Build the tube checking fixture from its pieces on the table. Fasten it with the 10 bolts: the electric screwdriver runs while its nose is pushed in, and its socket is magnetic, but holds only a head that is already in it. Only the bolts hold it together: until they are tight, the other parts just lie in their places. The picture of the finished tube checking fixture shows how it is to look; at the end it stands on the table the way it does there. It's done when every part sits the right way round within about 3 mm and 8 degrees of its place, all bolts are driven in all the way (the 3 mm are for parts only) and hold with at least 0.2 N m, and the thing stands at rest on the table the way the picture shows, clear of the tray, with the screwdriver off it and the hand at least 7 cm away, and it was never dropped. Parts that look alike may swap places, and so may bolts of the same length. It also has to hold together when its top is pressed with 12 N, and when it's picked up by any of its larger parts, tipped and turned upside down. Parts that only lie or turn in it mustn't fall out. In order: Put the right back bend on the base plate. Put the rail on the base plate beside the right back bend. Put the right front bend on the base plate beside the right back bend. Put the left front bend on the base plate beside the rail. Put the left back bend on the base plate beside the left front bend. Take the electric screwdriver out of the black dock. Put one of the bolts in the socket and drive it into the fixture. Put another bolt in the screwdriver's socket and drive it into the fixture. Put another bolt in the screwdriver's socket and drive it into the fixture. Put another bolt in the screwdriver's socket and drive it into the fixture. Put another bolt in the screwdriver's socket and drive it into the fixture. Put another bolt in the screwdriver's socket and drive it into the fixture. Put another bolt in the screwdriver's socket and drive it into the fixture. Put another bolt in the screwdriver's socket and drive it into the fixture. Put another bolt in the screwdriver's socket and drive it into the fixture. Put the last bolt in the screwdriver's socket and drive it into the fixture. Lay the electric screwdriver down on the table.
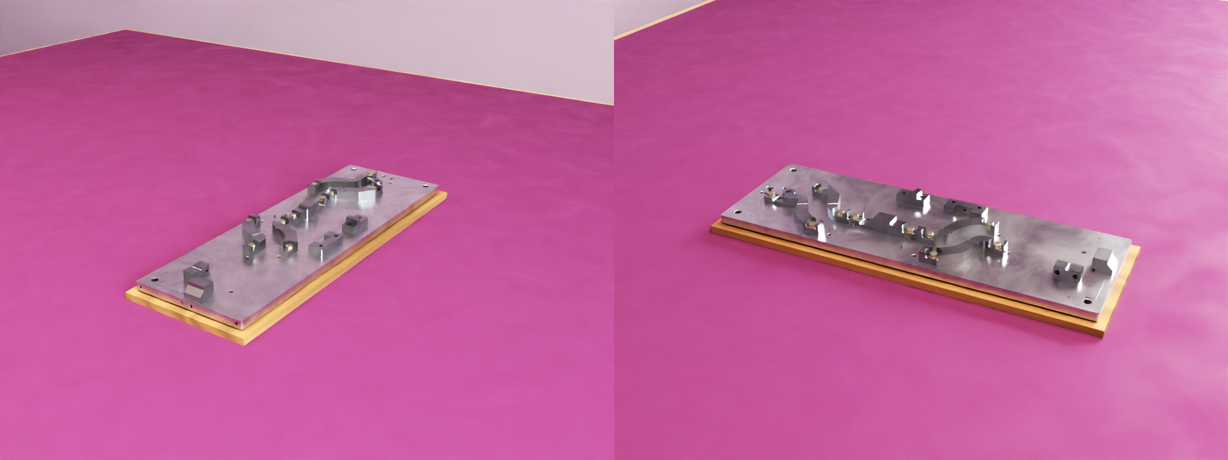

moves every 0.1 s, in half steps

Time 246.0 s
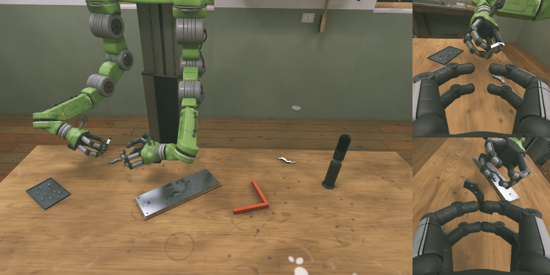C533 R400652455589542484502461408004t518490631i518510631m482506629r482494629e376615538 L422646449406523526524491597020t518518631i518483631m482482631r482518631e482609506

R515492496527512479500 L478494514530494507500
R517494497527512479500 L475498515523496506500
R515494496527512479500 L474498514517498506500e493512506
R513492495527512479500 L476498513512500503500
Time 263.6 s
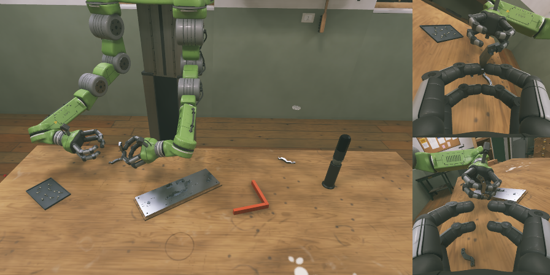C533 R397647453598511483481524405018t518483631i518517631m482517631r482483631e370612530 L423649450409534525507454588003t518511631i518492630m482495630r482507629e482608510

L539506491520492472500
L539506491520490472500
L537506491520490472500
L537504491518488471500e504492495
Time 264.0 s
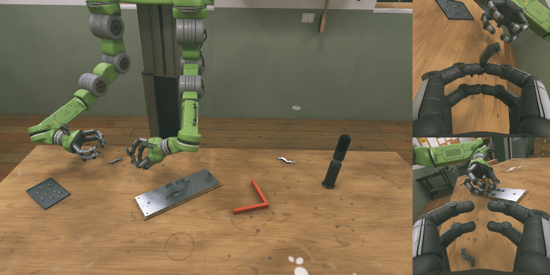C533 R397647453598511483481524405018t518483631i518517631m482517631r482483631e370612530 L431651448416548525489441580003t518511631i518492630m482495630r482507629e483604509

L539504491518488471500
L539504491518486471500
L539502491517486473500e503494497
L538506493517484473500
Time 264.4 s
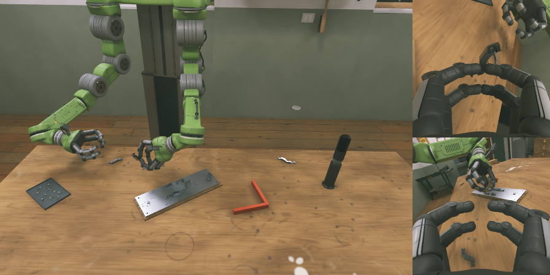C533 R397647453598511483481524405018t518483631i518517631m482517631r482483631e370612531 L440653445425562524468435569003t518511631i518492630m482495630r482507629e484602509

L539506491515484472500e502502496
Re497492497 L539506491515484472500
L538506493513482471500i500505498e502502496
Re497494497 L536504492512482473500
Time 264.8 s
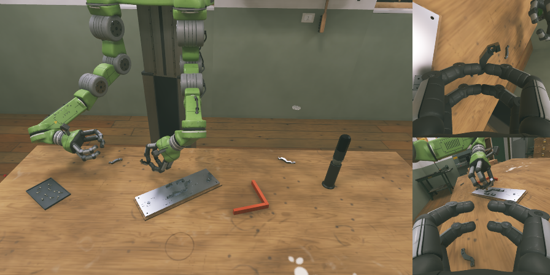C533 R398647453598512483481524405018t518483631i518517631m482517631r482483631e370612530 L449655443436574522446437556003t518511631i518492631m482495630r482507629e484602508

L536508492512480473500e502502496
L537504491511480472500i500506497
L538510493510480474500
L537508491510478474500e500504496
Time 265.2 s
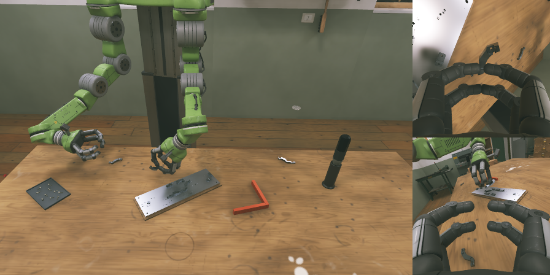C533 R397647453598511483481524405018t518483631i518517631m482517631r482483631e370612530 L457657441448583520427445541003t518510631i518492631m482495630r482507629e484601508

Re499496497 L538510493510476474500
L538506493508476473500e499504497
L539504491506478472500
L536506492505478474500
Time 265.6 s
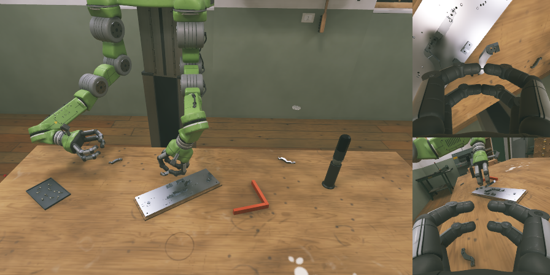C533 R398647453598511483481524405018t518483631i518517631m482517631r482483631e370612531 L466659439462591518412459523003t518510631i518492631m482495630r482507629e484602507

L535504492505476474500
L534508493504474473500
L535508492503474475500
L536506492502476477500
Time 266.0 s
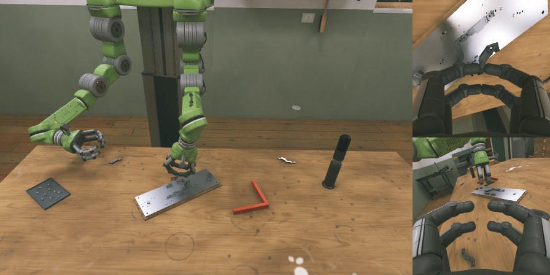C533 R397647453598511483481524405018t518483631i518517631m482517631r482483631e370612531 L475661437477596516403476504003t518510631i518492631m482495630r482507629e484602507

L536508492500476476500
L534514493499478478500
L530516496498480479500
L525516498498482481500
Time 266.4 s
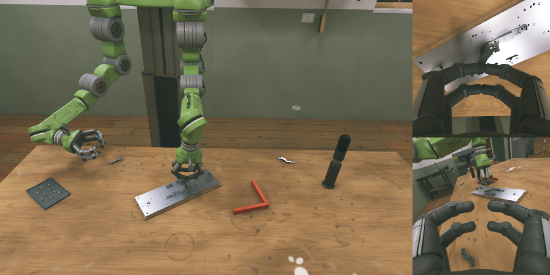C533 R398647453598512483481524405018t518483631i518517631m482517631r482483631e370612531 L482665435490599513401492487003t518510631i518492631m482495630r482507629e484603507

L521516498498486486500
L517516497498488490500
L512514497500492491500
L507514499499494493500
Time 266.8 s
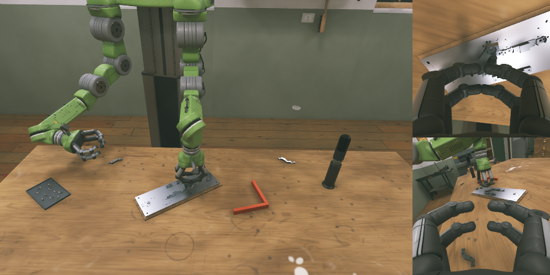C533 R398647453598512483481524405018t518483631i518517631m482517631r482483631e370612531 L486668435497599512402499480003t518510631i518492631m482495630r482507629e484604506

L503512499
L501508503
L501504503
L501502503
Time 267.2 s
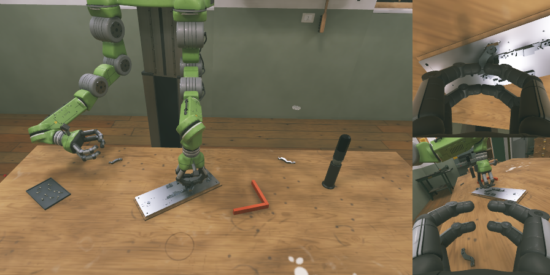C533 R398647453598511483481524405018t518483631i518517631m482517631r482483631e370612531 L486670435497599512402500479003t518510631i518492631m482495630r482507629e484605507

hold
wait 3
Li500506496
hold
hold
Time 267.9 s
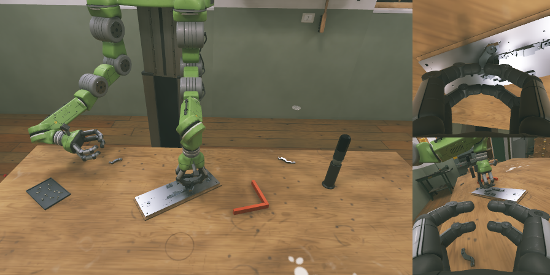C533 R398647453598511483481524405018t518483631i518517631m482517631r482483631e370612531 L486670435497599511402500479003t518510631i518492631m482495630r482507629e484605507

hold
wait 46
L501498503502500501500
L501498503504500500500
L502498501508500502500
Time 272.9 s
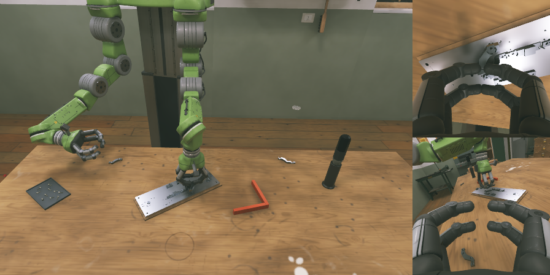C533 R398647453598511483481524405018t518483631i518517631m482517631r482483631e370612531 L486670435497599513402500479003t518510631i518492631m482495630r482507629e484605506

L502496501510502502500
L502496501513502501500
L502496501514502502500
L502496501513502501500
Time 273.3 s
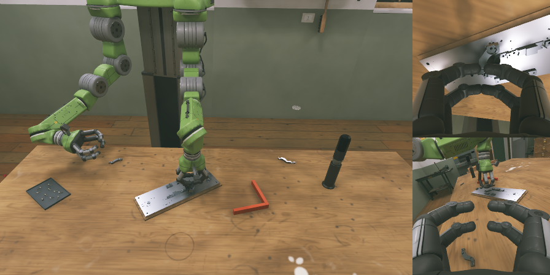C533 R398647453598512483481524405018t518483631i518517631m482517631r482483631e370612531 L487670435496597522402500480003t518510631i518492631m482495630r482507629e484602500

L502496501508500502500
L501498503506500501500
hold
L499498502502500501500
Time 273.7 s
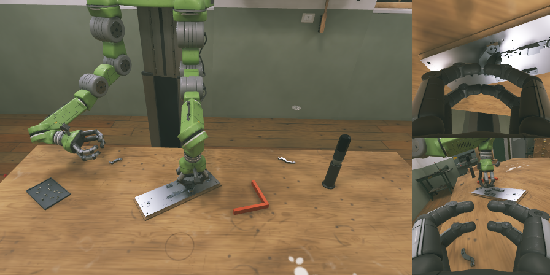C533 R398647453598512483481524405018t518483631i518517631m482517631r482483631e370612531 L487670435495596527402501480003t518510631i518492631m482495630r482507629e485601497

hold
hold
hold
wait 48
L500502500
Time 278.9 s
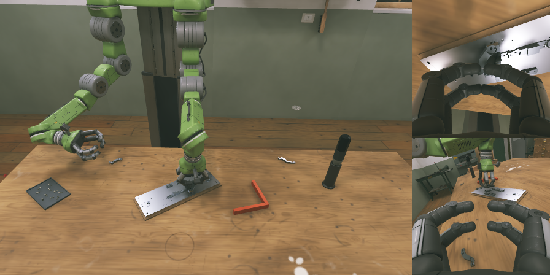C533 R398647453598511483481524405018t518483631i518517631m482517631r482483631e370612531 L487670435495596528402501480003t518510631i518492631m482495630r482507629e485600496

L500506500
L500508500
L499508502
L499506502
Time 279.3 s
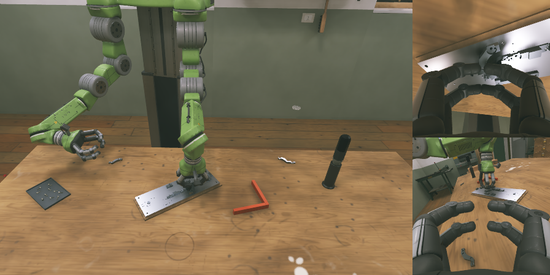C533 R398647453598512483481524405018t518483631i518517631m482517631r482483631e370612531 L487672434495596528402501480003t518510631i518492631m482495630r482507629e485601496

L499504502
L499504502
hold
L501502503
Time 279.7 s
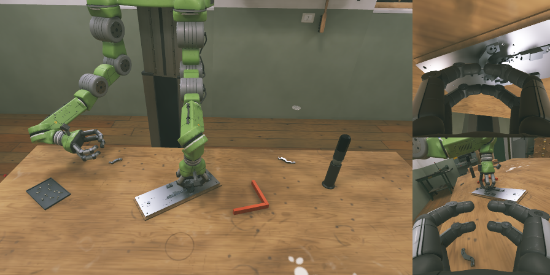C533 R398647453598511483481524405018t518483631i518517631m482517631r482483631e370612531 L486673434495596528402501480003t518510630i518491631m482495630r482507629e485602496

Lt500497498
hold
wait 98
Li500506497m500504498
Lt500499499i500503499m500502499r500498499
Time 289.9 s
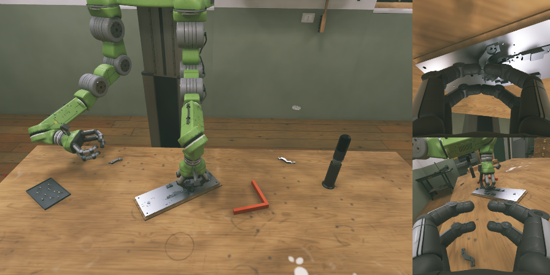C533 R397647453598511483481524405018t518483631i518517631m482517631r482483631e370612531 L487673435495596528402501480003t518511630i518492631m482495630r482507629e485602496

Lt500501500i500499500m500499500r500501500
hold
Lt500502500i500498500m500498500r500502500
Lt500502500i500496500m500495500r500504500
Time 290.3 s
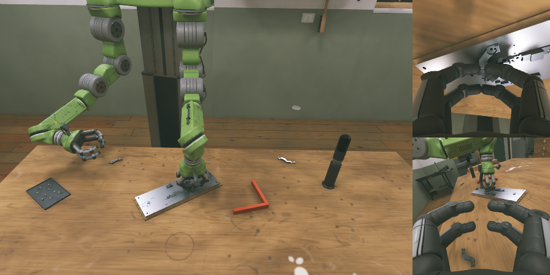C533 R398647453598511483481524405018t518483631i518517631m482517631r482483631e370612531 L487673434495596528402501480005t518512630i518491631m482494630r482508629e485602496

Lt500501500i500497500r500504501
Lm500496501
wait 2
Lm500499500
L499498502
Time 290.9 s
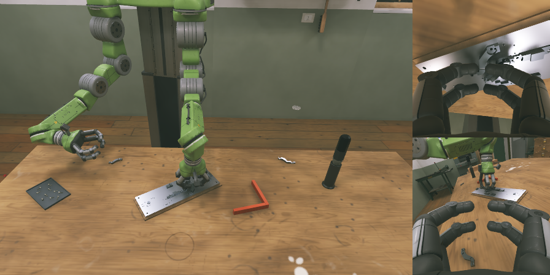C533 R398647453598511483481524405018t518483631i518517631m482517631r482483631e370612531 L487673435495596528402501480009t518513630i518488631m482488630r482511630e485602496

L499496502
L501488503
L503480503i500499500m500499500r500502500
L512474508500498500500
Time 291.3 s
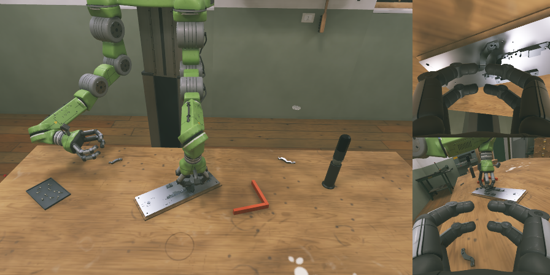C533 R398647453598511483481524405018t518483631i518517631m482517631r482483631e370612531 L487670435495596528402501480009t518513630i518488631m482488630r482512630e485601496

L523472513498494499500t500501500m500499500
L541474521498490499500i500499500m500499500
L561480530497486497500m500499500
L577488538497482497500t500501500i500499500m500499500r500501500e522510534
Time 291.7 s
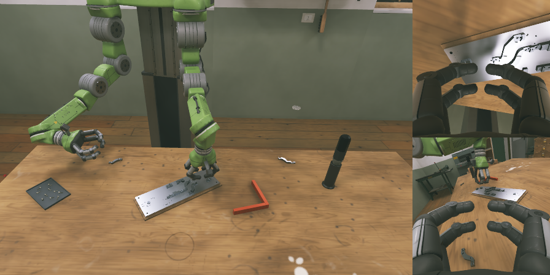C533 R397647453598511483481524405018t518483631i518517631m482517631r482483631e370612531 L497665440494597525404501472011t518513630i518487631m482487630r482513630e487599501

L592496544497480497500i500499500m500499500e523524537
Re499498497 L598502549495480496500t500501500i500499500m500498500r500501500
L599504552495478496500i500499500r500501500
L599502554495478496500t500501500i500498500r500502500e521518531
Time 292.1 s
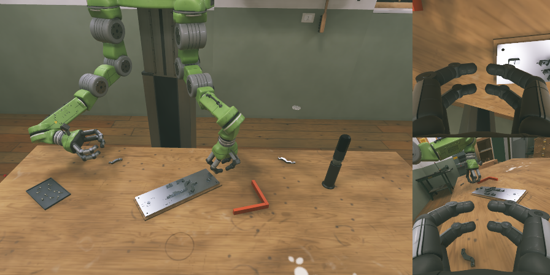C533 R398647453598511483481524405018t518483631i518517631m482517631r482483631e370612531 L519666451492598520410502456013t518514630i518486631m482485631r482514630e492603510

Re499500497 L598502556498478495500i500499500r500501500e521528527
L599500554498478495500t500502500i500498500m500499500r500502500
L598498551495476496500i500499500r500501500
L597500548495476496500m500498500r500501500
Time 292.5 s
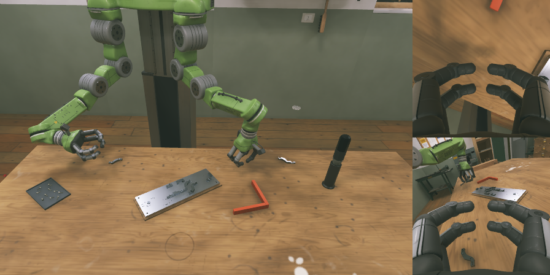C533 R398647453598512483481524405018t518483631i518517631m482517631r482483631e370612530 L540666462491598516419502441016t518516630i518484631m482484631r482516630e497607515

L597502548497478497500m500499500
L598500549497478497500t500501500i500499499m500498500r500501500
L600500550495478496500m500499500
L598498549495478496500t500502500i500498500m500499500r500502500
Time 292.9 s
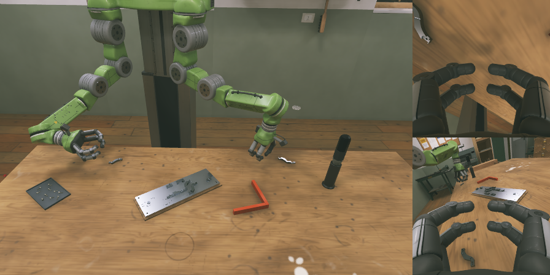C533 R398647453598512483481524405018t518483631i518517631m482517631r482483631e370612530 L561666473490599511430501428018t518517630i518483630m482483631r482517631e505607516

L597500548495478498500r500501500e551506499
L587506542496480498500
L573512533497484497500
L555514523497488497500
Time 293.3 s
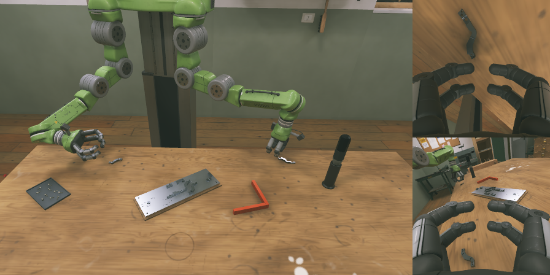C533 R398647453598512483481524405018t518483631i518517631m482517631r482483631e370613531 L579668482489599507441500419020t518518630i518482631m482482631r482518631e516607516

L536518517499492497500
L520518509499496497500
L507514503
L500508500
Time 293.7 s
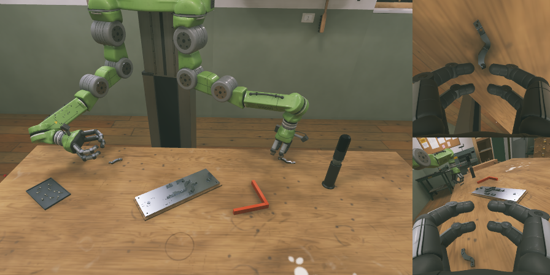C533 R398647453598512483481524405018t518483631i518517631m482517631r482483631e370613531 L583672483490599506444499417020t518518630i518482631m482482631r482518631e519609516

hold
hold
hold
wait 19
L499502502t500498500i500502499m500502499r500498499
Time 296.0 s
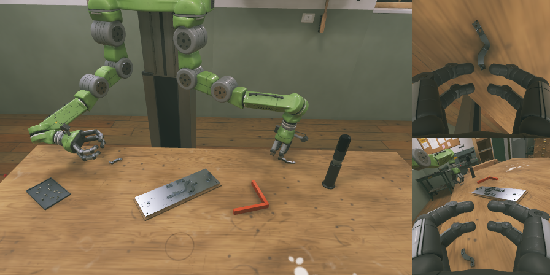C533 R398647453598512483481524405018t518483631i518517631m482517631r482483631e370613531 L583672483490599506443500418020t518518630i518482631m482482631r482518631e519609516

L501510503t500496499i500505498m500505498r500495498
L501516503t500495498i500507497m500507497r500493497
L501520503
L501516503t500497499i500504498m500504498
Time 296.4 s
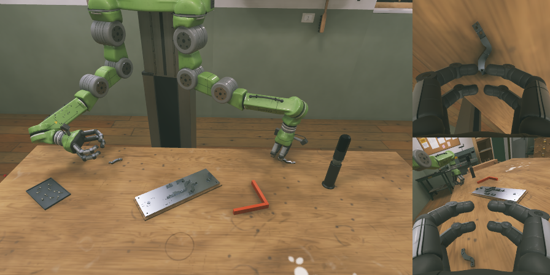C533 R398647453598512483481524405018t518483631i518517631m482517631r482483631e370613531 L583676483490599507443500418009t518513628i518488628m482489628r482512628e520610516

L499512502t500502502i500497502m500496502r500503502
L499506502i500496503r500504503
hold
hold
hold
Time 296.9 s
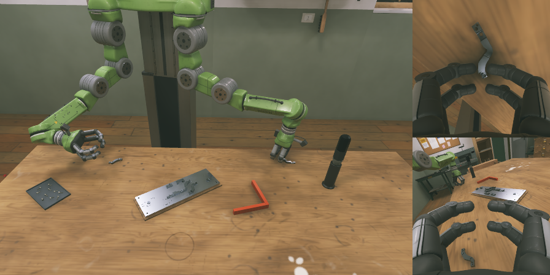C533 R398647453598512483481524405018t518483631i518517631m482517631r482483631e370613531 L583678483490599506443500418015t518516631i518485631m482484630r482515631e520611516

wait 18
Lt500498500i500501500m500500501r500499500
Lt500494500i500505500m500504501r500495500
hold
Li500505500m500505500r500495500
Lt500501500m500506500r500495500
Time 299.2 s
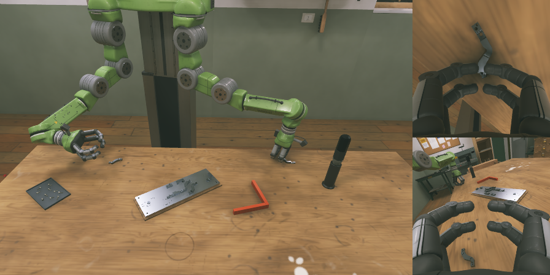C533 R398647453598512483481524405018t518483631i518517631m482517631r482483631e370613531 L583678483490599506443500418007t518511631i518489631m482488631r482510631e520611516

Li500500499m500506500r500495500
Lm500505500r500495500
Lt500499499i500502499m500501499r500499499
Lt500497498i500506498m500503497r500497497
Lt500495498i500508497m500506496r500494496
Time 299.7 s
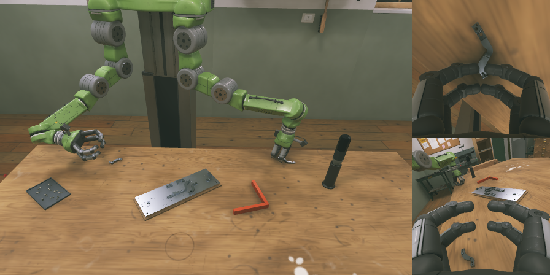C533 R398647453598512483481524405018t518483631i518517631m482517631r482483631e370613531 L583678483490599506443500418006t518511630i518490630m482493630r482506629e520611516

Lt500496498i500506497m500505497r500496497
hold
Li500506497r500496498
Lt500496498i500507497m500505497
L497496503
L497492503
L499490502
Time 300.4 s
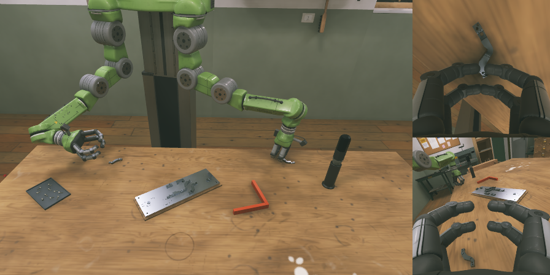C533 R398647453598512483481524405018t518483631i518517631m482517631r482483631e370613531 L583677483490599506443500418005t518511631i518490631m482494630r482506629e519611516

L499486502
L499482502
L499482502
L499484502
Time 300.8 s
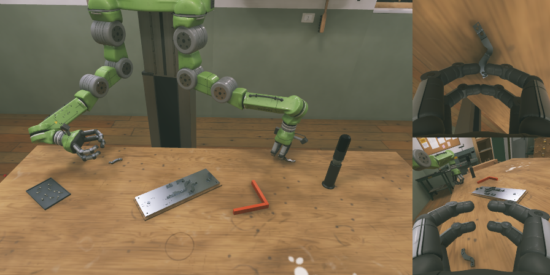C533 R398647453598512483481524405018t518483631i518517631m482517631r482483631e370613531 L583674483490599506443500418005t518511631i518491631m482494629r482506629e519610516

L499490502
L499494502
L500494500
hold
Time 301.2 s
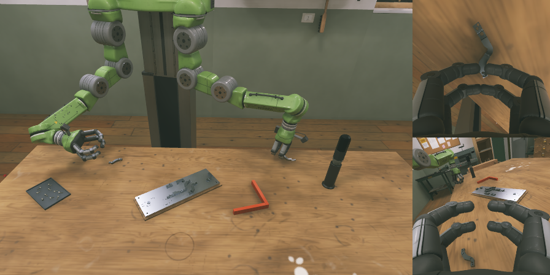C533 R398647453598512483481524405018t518483631i518517631m482517631r482483631e370613531 L583673483490599506443500418005t518511631i518491631m482494629r482506629e519609516

hold
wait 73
L498496504
L498492504
L499488502
